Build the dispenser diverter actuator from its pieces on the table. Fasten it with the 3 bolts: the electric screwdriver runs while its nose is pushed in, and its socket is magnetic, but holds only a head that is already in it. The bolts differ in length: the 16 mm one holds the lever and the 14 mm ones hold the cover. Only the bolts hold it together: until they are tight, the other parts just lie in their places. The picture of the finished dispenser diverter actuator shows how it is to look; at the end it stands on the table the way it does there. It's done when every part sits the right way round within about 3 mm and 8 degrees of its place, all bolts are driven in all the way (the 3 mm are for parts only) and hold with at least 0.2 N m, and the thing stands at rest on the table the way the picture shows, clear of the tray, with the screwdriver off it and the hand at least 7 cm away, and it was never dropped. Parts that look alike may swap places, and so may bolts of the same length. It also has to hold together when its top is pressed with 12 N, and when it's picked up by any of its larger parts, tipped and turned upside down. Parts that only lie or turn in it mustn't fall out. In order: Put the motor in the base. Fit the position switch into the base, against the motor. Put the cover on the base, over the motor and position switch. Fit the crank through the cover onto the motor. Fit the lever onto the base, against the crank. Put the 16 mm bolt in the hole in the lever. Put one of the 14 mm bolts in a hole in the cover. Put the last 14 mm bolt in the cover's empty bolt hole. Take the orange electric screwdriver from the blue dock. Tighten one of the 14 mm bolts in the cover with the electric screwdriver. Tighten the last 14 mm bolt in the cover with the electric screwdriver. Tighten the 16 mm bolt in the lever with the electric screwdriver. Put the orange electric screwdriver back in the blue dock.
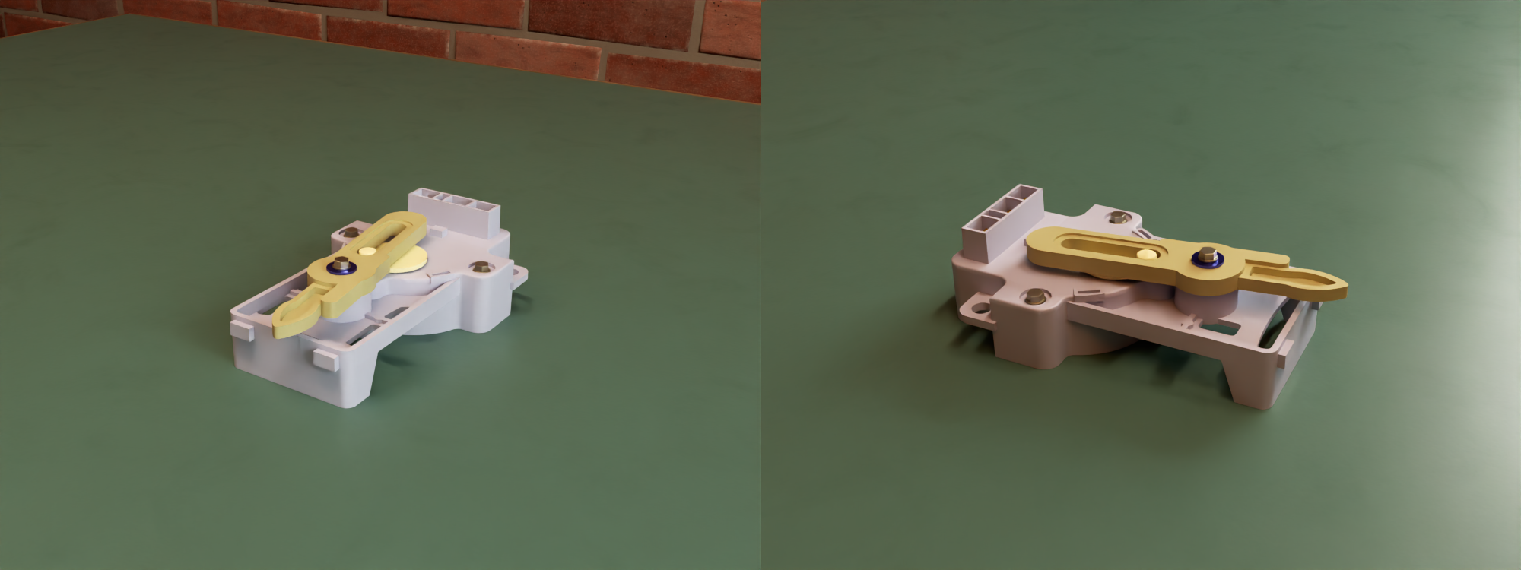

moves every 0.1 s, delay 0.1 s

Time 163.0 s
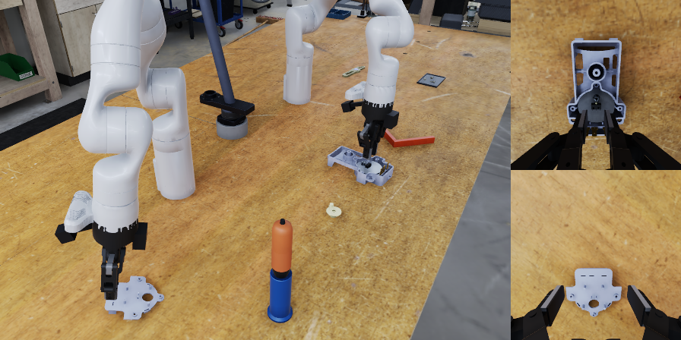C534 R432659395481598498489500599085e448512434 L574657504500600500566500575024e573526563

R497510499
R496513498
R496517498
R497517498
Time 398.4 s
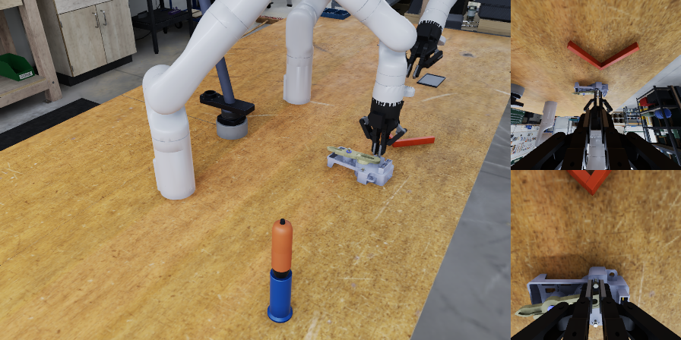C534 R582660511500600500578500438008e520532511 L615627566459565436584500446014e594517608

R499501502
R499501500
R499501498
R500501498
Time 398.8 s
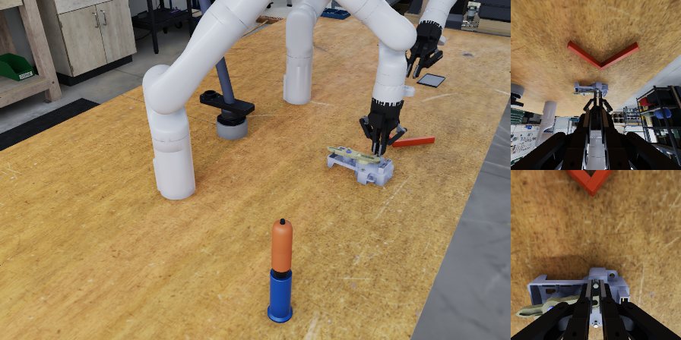C534 R582660511500600500578500438008e520532511 L615627566459565436584500446014e594517608

R501501499
R501501501
R500502502
R499502501
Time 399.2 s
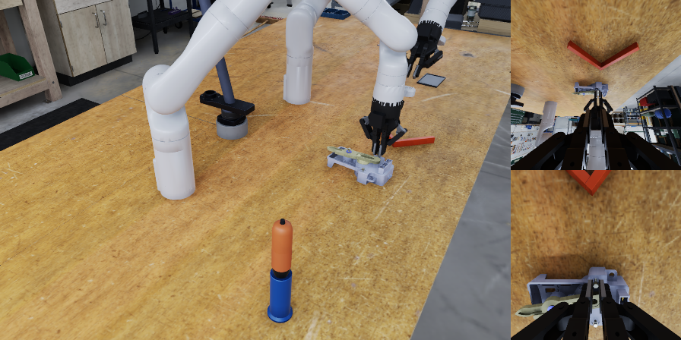C534 R582660511500600500578500438008e520532511 L615627566459565436584500446014e594517608

R499502499
R500502499
hold
R500503500
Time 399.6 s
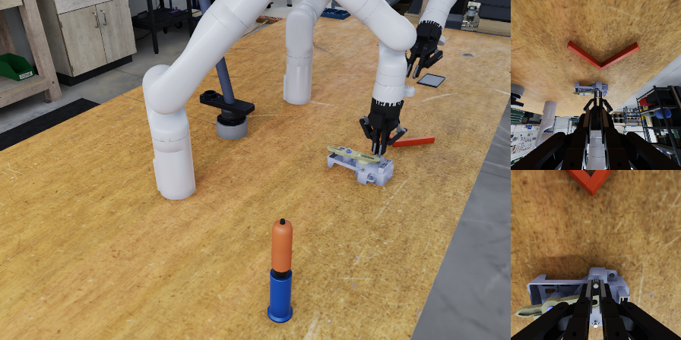C534 R582660511500600500578500438008e520532511 L615627566459565436584500446014e594517608

hold
R500504500
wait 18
R499502500
R499500499
R498499499499500501500
hold
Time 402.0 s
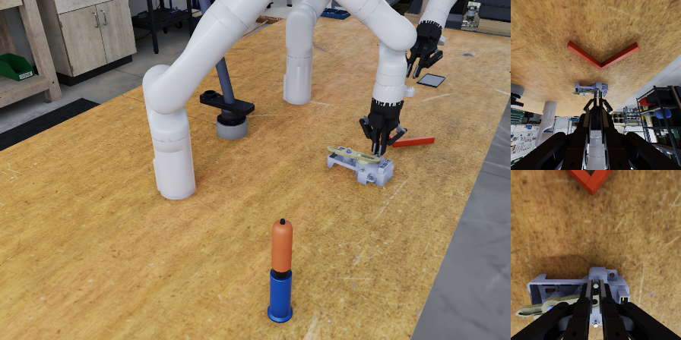C534 R582660511500600500578500438008e520532511 L615627566459565436584500446014e594517608

R500499501500500500500
hold
R500500500
R501500499
R502501499
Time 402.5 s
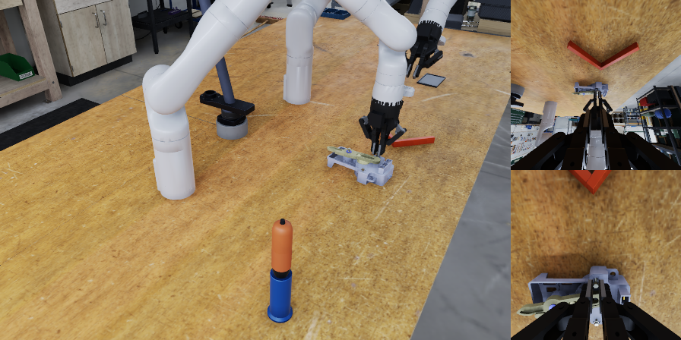C534 R582660511499600499578500438008e520532511 L615627566459565436584500446014e594517608

R502501501
hold
R499500502
R498501501
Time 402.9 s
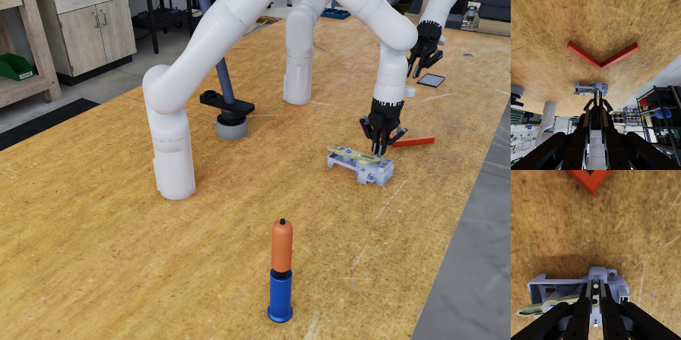C534 R582660511499600499578500438008e520533511 L615627566459565436584500446014e594517608

R498501499
R500501498
R502501499
hold
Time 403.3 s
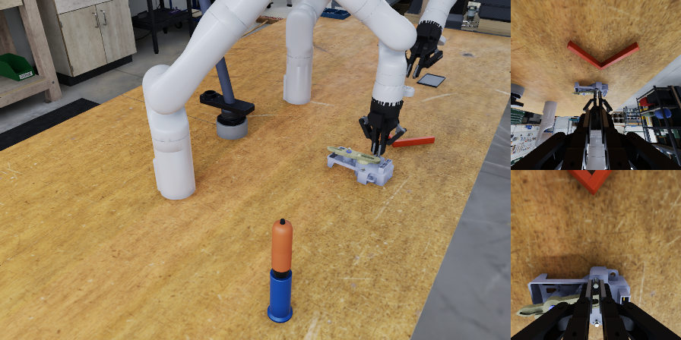C534 R582661511499600499578500438008e520532511 L615627566459565436584500446014e594517608

R500499502
R499499501
R499500500
hold
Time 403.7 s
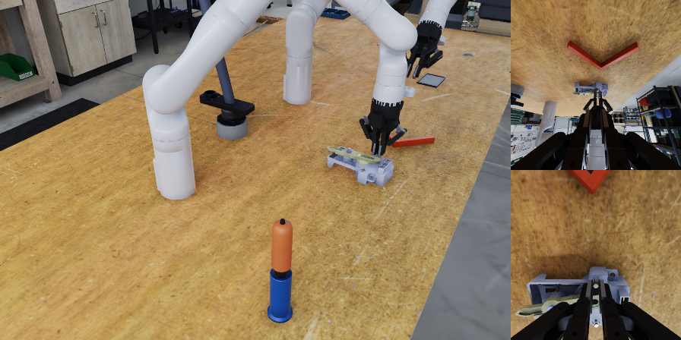C534 R582661511499600499578500438008e520532511 L615627566459565436584500446014e594517608

R501501500
hold
hold
R500501500
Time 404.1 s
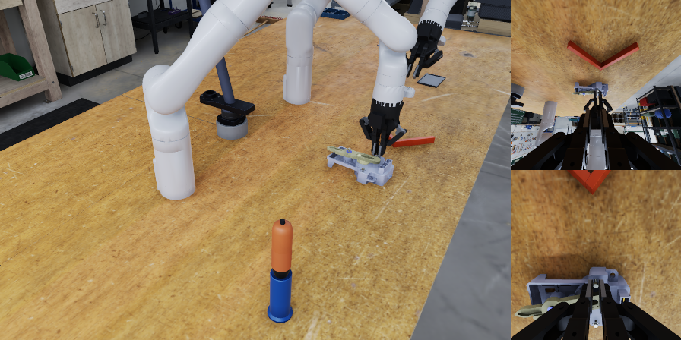C534 R582661511499600499578500438008e521533511 L615627566459565436584500446014e594517608

hold
hold
hold
hold
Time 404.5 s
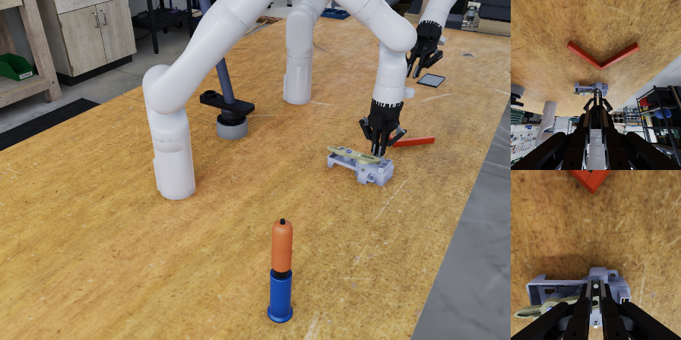C534 R582661511499600499578500438008e521533511 L615627566459565436584500446014e594517608

hold
hold
hold
hold
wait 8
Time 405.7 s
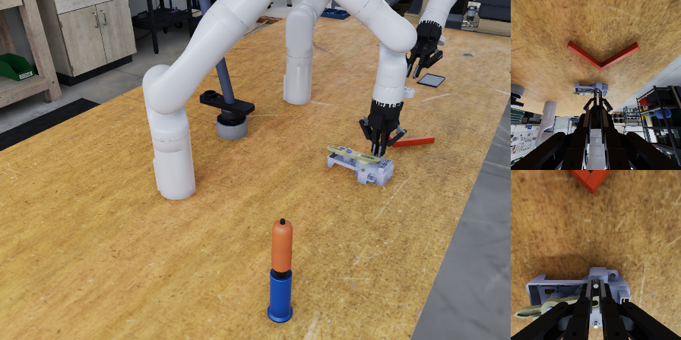C534 R582661511499600499578500438008e521533511 L615627566459565436584500446014e594517608

hold
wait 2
R500501500
R500502500
R500504500
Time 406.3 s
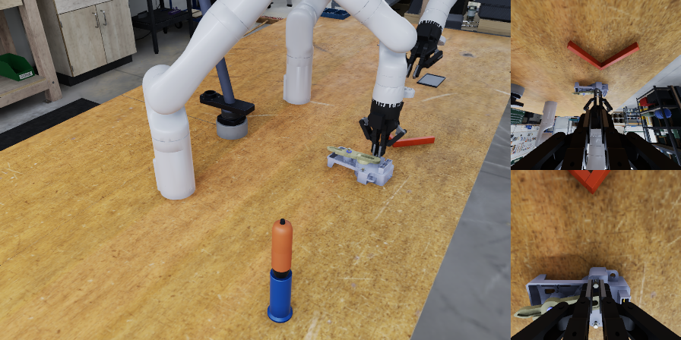C534 R582661511499600499578500438008e521533511 L615627566459565436584500446014e594517608

hold
hold
R500500500500500500514
R500500500500500500505
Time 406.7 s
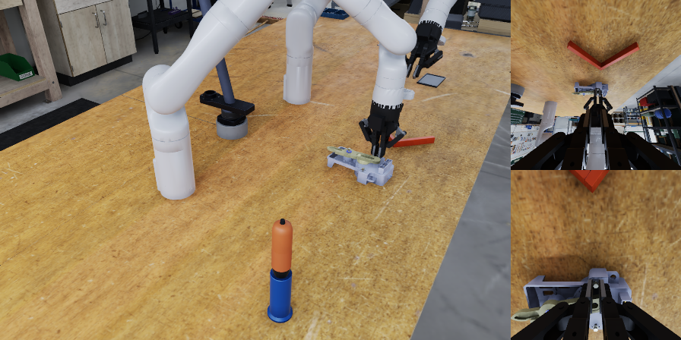C534 R582662511499600499578500438008e521533511 L615627566459565436584500446014e594517608

hold
hold
hold
hold
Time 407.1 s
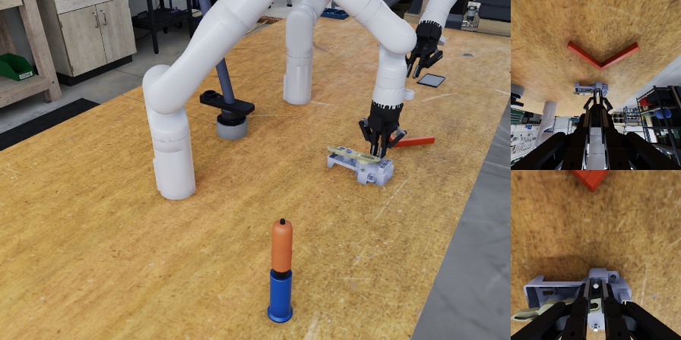C534 R582662511499600499578500438014e521533511 L615627566459565436584500446014e594517608

R500499500
R500498500
R500496500e499497496
R500492500
R501487500
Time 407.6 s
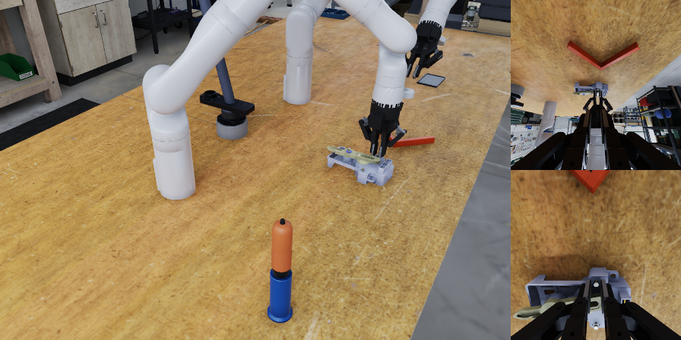C534 R582661511499600499578500438014e521533511 L615627566459565436584500446014e594517608

R501481500
R500478500
R500478500
R499482500
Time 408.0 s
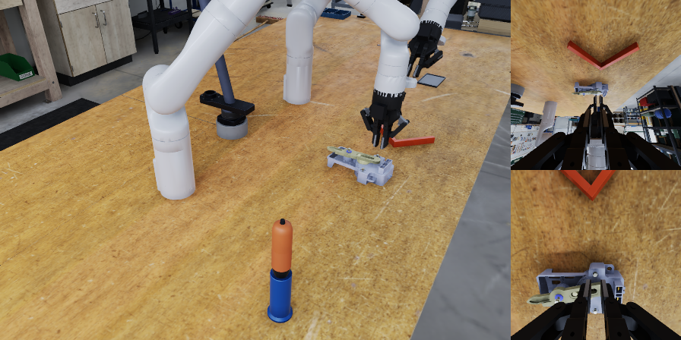C534 R582653511500600499578500438014e518529510 L615627566459565436584500446014e594517608

R500486500
R501492500
hold
R500500500
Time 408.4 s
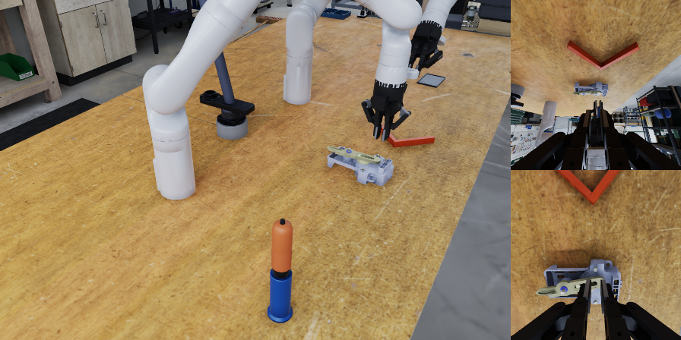C534 R582648511500600499578500438014e515527509 L615627566459565436584500446014e594517608

hold
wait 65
R500499499500500500540 L500500500500500500516
R497498496500500500540 L499500499499502499500
R494497491500500500540 L498501498498504498500
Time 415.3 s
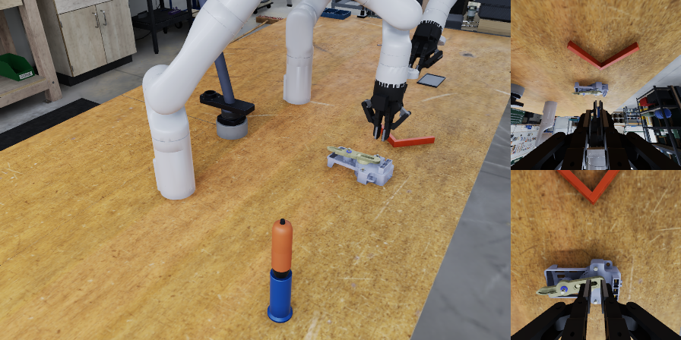C534 R582648511499600499578500438015e516527509 L615627566459565436584500446018e594517608

R490494483500500500537 L497502497496506496500
R487490476 L495503496495508493500
R483485469500499500500 L493504495493511491500
R480483465 L492504493492512490500
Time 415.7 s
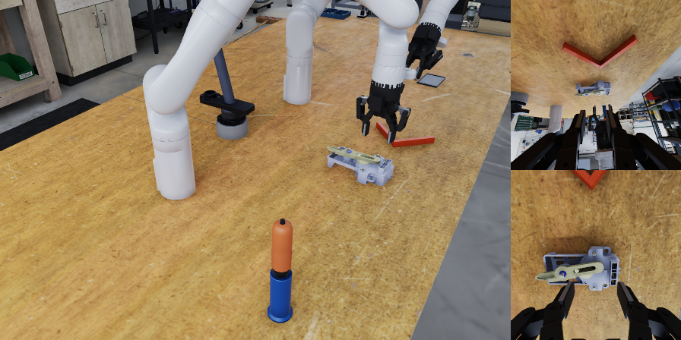C534 R577645503499600499578500438060e512523506 L613628564457564437577490437030e595518609

R478482462500499500500 L491505493492513490500
R477484462 L491504492492513490500
R476485461500499500500 L492505493492513490500
R475485462 L493504493491513490500
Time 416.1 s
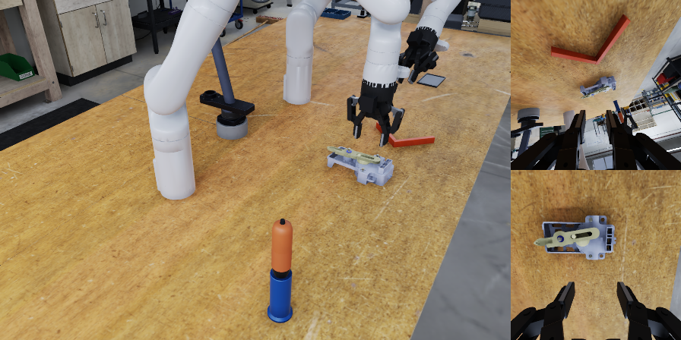C534 R567638487500600499579500439060e504516498 L609630561454563437561471427030e596518609

R478484461 L493504493491513490500
R481484462500499500500 L492503493491513489500
R481484461 L492504494491512489500
R480484462500499501500 L492504493491512490500
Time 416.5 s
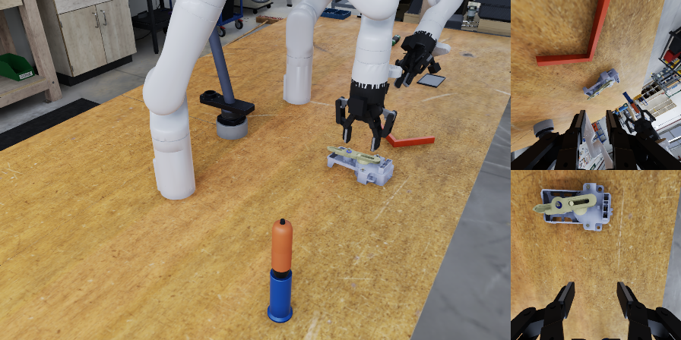C534 R558631471500600500580500440060e495510490 L606631558452561438541453422030e597519610

R480485461 L493504493491512490500
R480487461500499500500 L492503493491513490500
R480487462 L492504494491513490500
R480486463 L492504493491512490500
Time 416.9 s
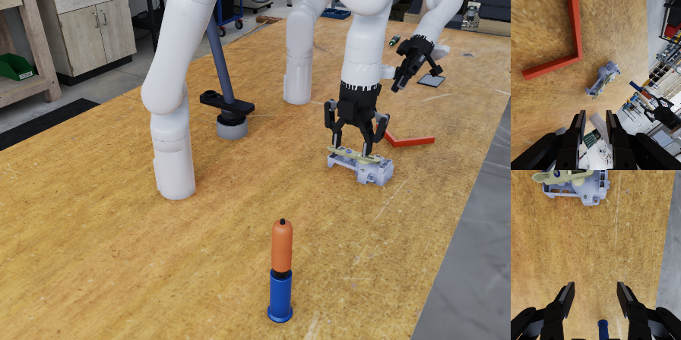C534 R549625455500600500581500441060e488506484 L603633556449560439518438424030e599520610

R478484462500499501500 L492504493490512490500
R477482460 L492504494490512490500
R478483458500499500500 L491504494490512490500e504503498
R478484458 L491504493490512490500
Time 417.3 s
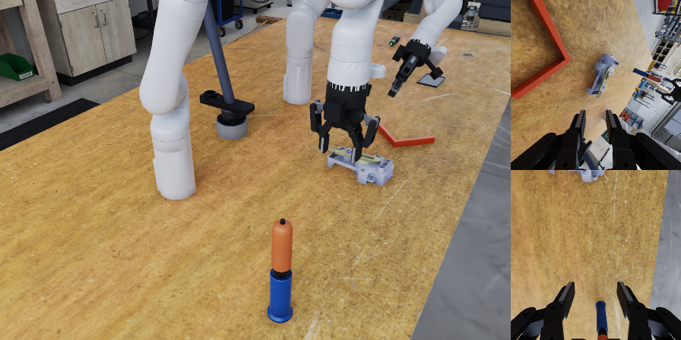C534 R539618439500600500582500442060e481504479 L599635553447559439495426433030e601521611

R477484458 L491504493490512491500
R478484460500499500500 L492504494490512491500
R478484462 L494504494490512490500
R477485464 L494505493490512490500
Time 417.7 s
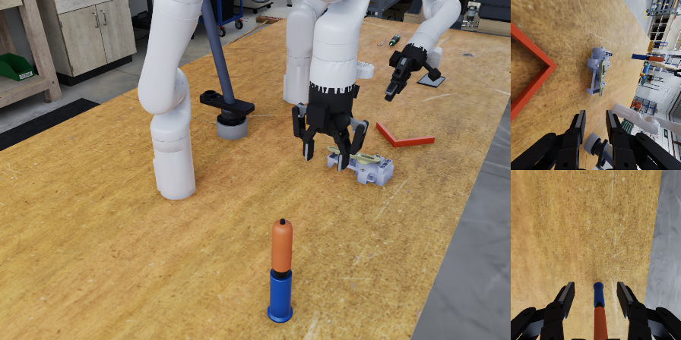C534 R529611422500600500583500444060e478503474 L595636550444557440473419448030e602523611

R476487464 L493504493489512490500
R476489463500499500500 L493504493489512490500
R478487461 L492504493489511491500
R480485459500499500500 L492505493489511491500
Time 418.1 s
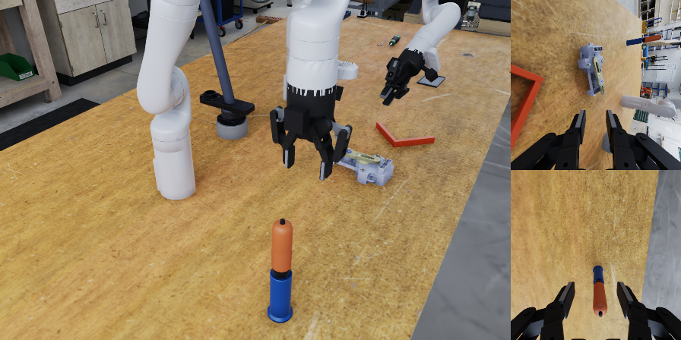C534 R519606407500600500583500444060e476504469 L592638547441556441454418468030e605524611

R482487462 L492504493489511491500
R483492467 L491503493489512491500
R487500475500499500500 L491503494489511490500
R490508482 L491504494489511490500
